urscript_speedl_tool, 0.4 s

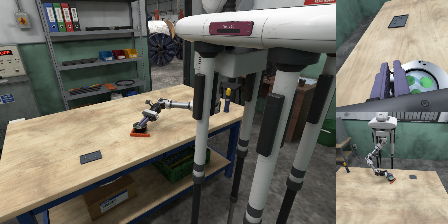R -191 597 1099, -61 35 -71, -75 4 66, 8. Base. Camera 678, -1 42 91, 100 2 0

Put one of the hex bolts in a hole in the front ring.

speedl(in_tool([-0.012, 0.001, 0.005, 0.00, 0.00, 0.00]), a=5)
rq_move(255)
set_base([0.000, 0.000, 0.000])
